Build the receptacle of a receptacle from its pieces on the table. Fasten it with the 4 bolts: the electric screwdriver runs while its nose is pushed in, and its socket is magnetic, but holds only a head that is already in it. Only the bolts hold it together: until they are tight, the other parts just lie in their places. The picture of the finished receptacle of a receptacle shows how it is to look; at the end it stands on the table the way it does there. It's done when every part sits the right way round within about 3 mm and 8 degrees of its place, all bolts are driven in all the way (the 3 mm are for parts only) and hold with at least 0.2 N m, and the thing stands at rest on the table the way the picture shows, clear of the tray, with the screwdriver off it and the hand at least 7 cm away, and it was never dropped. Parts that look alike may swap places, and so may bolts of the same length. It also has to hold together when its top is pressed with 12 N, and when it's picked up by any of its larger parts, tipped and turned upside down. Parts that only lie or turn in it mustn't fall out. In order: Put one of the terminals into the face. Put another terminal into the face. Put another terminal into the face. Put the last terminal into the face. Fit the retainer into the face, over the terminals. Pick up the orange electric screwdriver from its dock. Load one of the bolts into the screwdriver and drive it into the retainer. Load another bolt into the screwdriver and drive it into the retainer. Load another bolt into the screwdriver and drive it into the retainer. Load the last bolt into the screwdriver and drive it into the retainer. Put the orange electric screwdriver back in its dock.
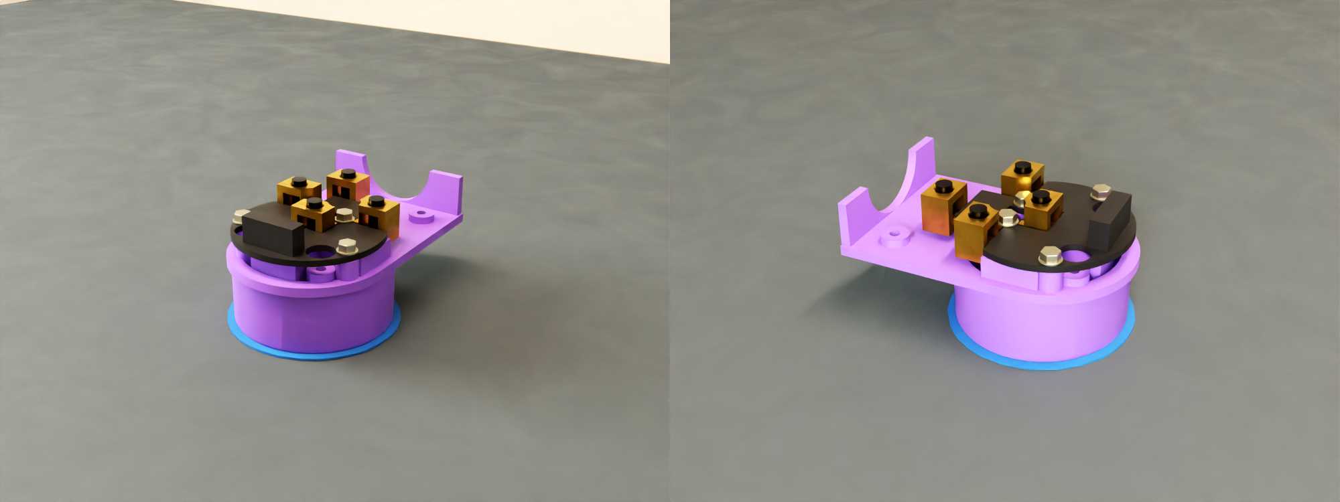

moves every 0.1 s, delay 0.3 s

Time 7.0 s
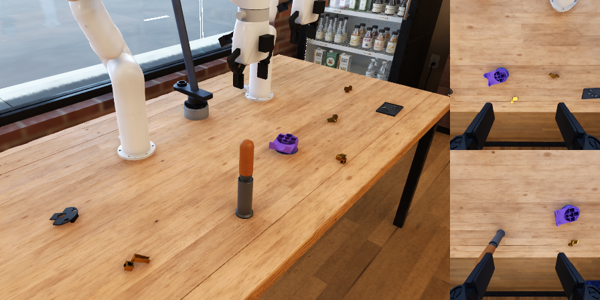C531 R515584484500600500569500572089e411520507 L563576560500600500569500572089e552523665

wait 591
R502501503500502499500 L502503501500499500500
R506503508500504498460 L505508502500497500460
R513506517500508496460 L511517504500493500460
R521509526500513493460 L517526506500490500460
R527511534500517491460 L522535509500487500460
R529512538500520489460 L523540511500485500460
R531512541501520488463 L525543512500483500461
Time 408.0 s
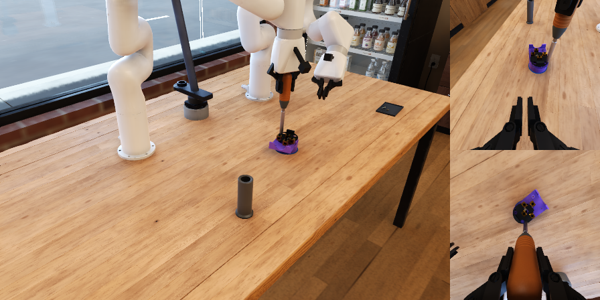C531 R547606532501600500409501459035e443520520 L588624560465565433413502549008e537517640

R501477500 L547512522518502487500
R501486500 L546511522518502487500
R501494500 L546509522518502487500
L546509523518502488500
L547510523518502488500
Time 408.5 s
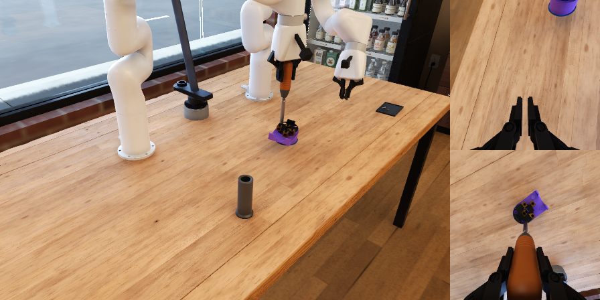C531 R547596532501600500409501459035e441519521 L612630572480588457415507553008e545518636

L547511522518503488500
L546511521518503488500
L546510521519503488500
L546509523519502489500
L544508523518502489500
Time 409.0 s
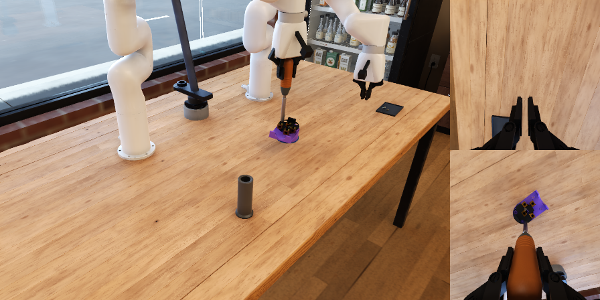C531 R547595532501600500409501459035e441519521 L637635584500599487419507559008e556520631

L540507521517502490500
L531506515513502493500
L522505511509501495500
L513503507506501496500
L504502501
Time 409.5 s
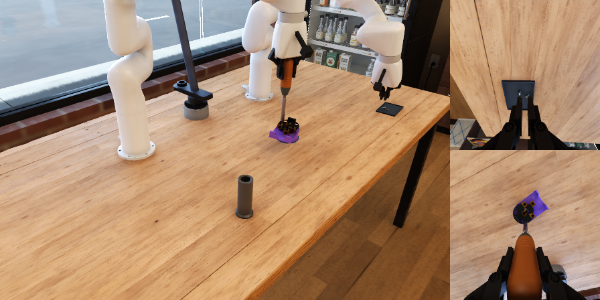C531 R547595532501600500409501459035e441519521 L660639595518596519423502564008e568526623

hold
hold
hold
hold
hold
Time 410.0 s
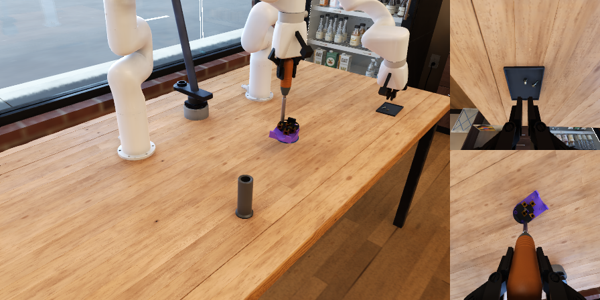C531 R547595532501600500409501459035e441519521 L666641598524593527424501565008e572528620

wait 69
R500499500
R499500500
R499501500
R500502500
R501503500
R500504500
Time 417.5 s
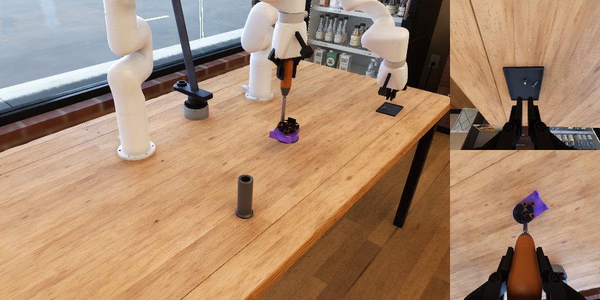C531 R547595532501600500409501459035e441519521 L666641598524593527424501565008e572528620

R500503500
R500502500
R500503500
R500503500
R500502500
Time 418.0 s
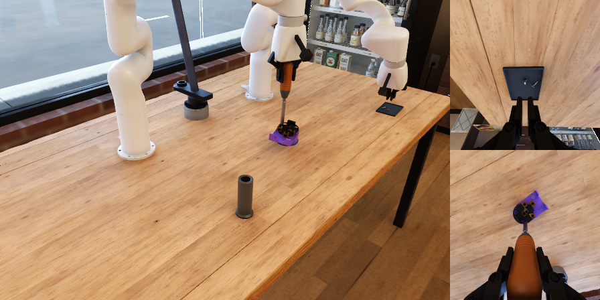C531 R547597532501600500409501459035e441519521 L666641598524593527424501565008e572528620

R500502500
R500503500
R500503500
R500502500
R500500500
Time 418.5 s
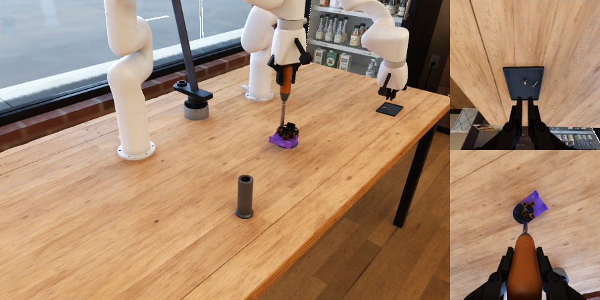C531 R547600532501600500409501459035e442519521 L666641598524593527424501565008e572528620

hold
R500498500
hold
hold
hold
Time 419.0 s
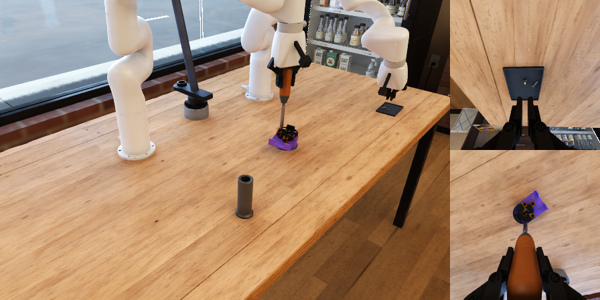C531 R547602532501600500409501459035e442519521 L666641598524593527424501565008e572528620

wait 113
R500499500
R500501500
R500502500
R500503500
R500503500
R500503500
R500502500
R500501501
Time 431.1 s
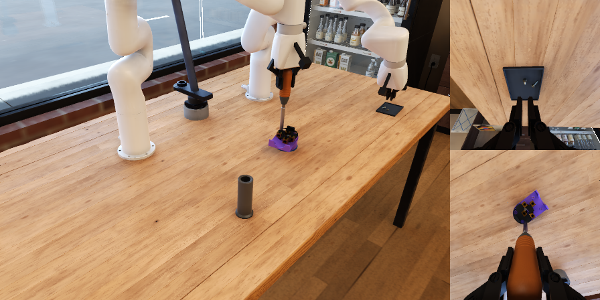C531 R547603532501600500409501459035e442520521 L666641598524593527424501565008e572528620

hold
R500500502500500500500
R500501502
R499501502
R499502502
